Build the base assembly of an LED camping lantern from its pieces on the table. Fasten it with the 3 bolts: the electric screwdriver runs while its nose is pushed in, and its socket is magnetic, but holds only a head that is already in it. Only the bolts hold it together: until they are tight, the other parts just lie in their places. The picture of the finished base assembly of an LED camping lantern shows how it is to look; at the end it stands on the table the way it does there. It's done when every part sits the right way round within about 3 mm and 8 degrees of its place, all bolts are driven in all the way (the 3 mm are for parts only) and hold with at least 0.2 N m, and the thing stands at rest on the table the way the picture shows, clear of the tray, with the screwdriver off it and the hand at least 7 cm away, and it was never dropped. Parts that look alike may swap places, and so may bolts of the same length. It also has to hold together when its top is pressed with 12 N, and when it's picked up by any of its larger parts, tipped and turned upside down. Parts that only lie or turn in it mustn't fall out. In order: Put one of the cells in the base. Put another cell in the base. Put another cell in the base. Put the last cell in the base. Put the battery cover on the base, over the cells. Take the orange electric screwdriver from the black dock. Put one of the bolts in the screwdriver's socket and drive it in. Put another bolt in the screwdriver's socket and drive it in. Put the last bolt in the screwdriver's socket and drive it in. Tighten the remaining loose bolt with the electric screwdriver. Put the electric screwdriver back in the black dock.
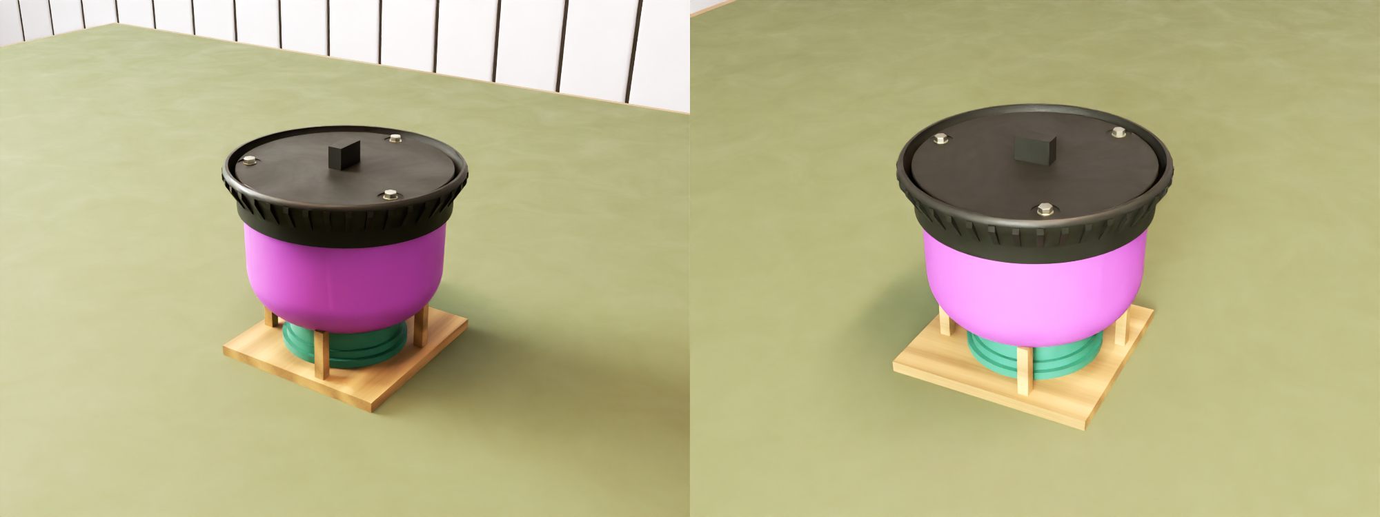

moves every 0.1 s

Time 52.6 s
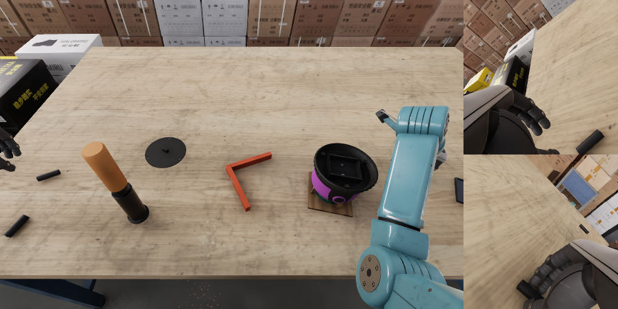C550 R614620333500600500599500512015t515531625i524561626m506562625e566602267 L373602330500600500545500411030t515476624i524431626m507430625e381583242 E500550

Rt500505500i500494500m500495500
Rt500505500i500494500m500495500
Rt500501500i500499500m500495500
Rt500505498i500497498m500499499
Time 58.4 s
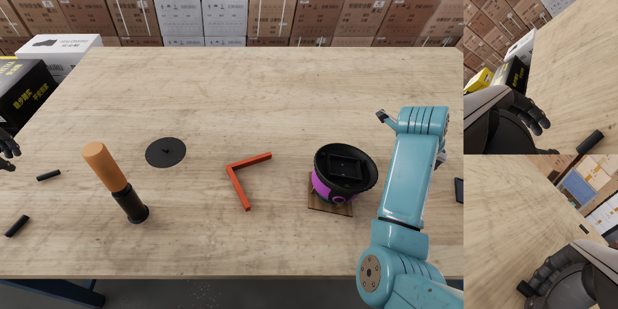C550 R614620333500600500599500512009t515534624i524558625m506558625e566602267 L373602330500600500545500411030t515476624i524431626m507430625e381583242 E500550

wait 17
Rt502514496
hold
hold
hold
hold
hold
hold
hold
hold
hold
hold
hold
hold
hold
hold
hold
hold
Rt502514495
hold
hold
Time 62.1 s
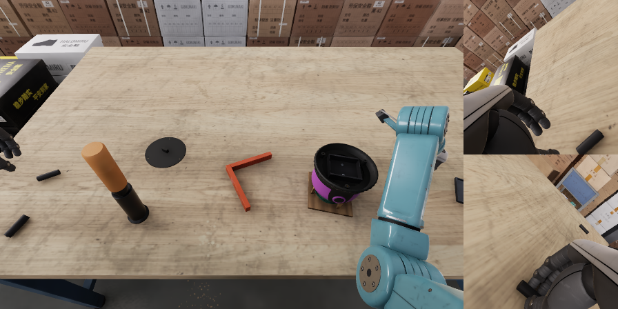C550 R614620333500600500599500512009t515534624i524558625m506558625e566602267 L373602330500600500545500411030t515476624i524431626m507430625e381583242 E500550

hold
hold
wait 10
R500499500
R500490500
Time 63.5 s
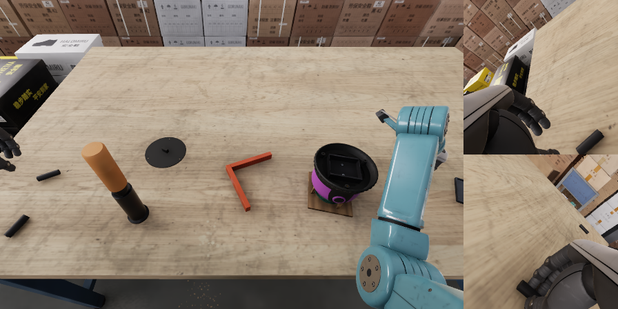C550 R614620332500600500599500512009t515534624i524558625m506558625e566602267 L373602330500600500545500411030t515476624i524431626m507430625e381583242 E500550

R500481500501499500500
R500477500502493500500
R501478500503486500500
R501480499504482500500
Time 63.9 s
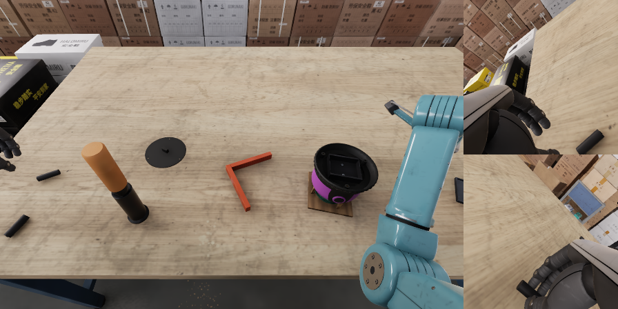C550 R614610333500600504597499525009t515534624i524558625m506558625e567601267 L373602330500600500545500411030t515476624i524431626m507430625e381583242 E500550

R500482499504481499500
R499483499504481498500
R499483500503481498500
R499483500503482498500e523502490
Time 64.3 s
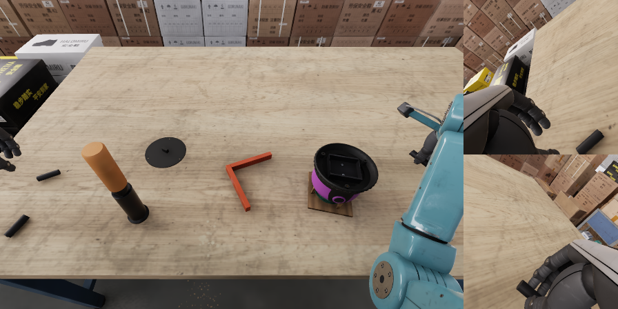C550 R614603333501600509586494551009t515534624i524558625m506558625e571603264 L373602330500600500545500411030t515476624i524431626m507430625e381583242 E500550

R499483500502482497500e532500488
R498483499501481496500
R498483499501481496500
R496484499501482496500
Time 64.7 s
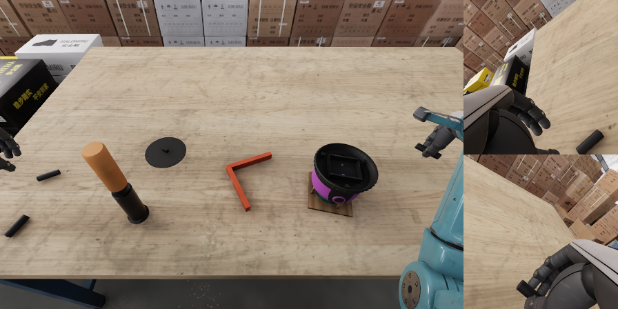C550 R613596333505599512568488572009t515534624i524558625m506558625e581602261 L373602331500600500545500411030t515476624i524431626m507430625e381583242 E500550

R496484498501482496500e516497495
R494485498501482496500e520496493
R493485498500482495500
R491486498499482495500
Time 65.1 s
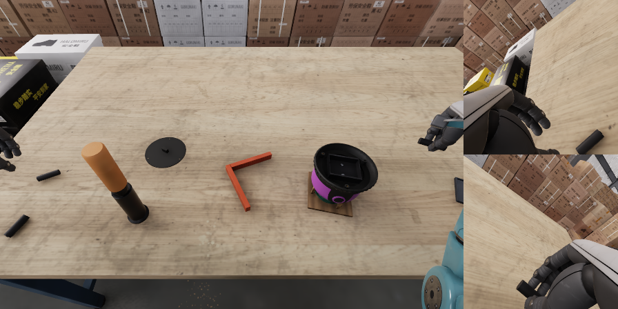C550 R611589332508599514546484587009t515534624i524558625m506558625e588601258 L373602331500600500545500411030t515476624i524431626m507430625e381583242 E500550

R490487497499482495500
R489488497499482494500
R488489496499482494500
R486491496498482494500
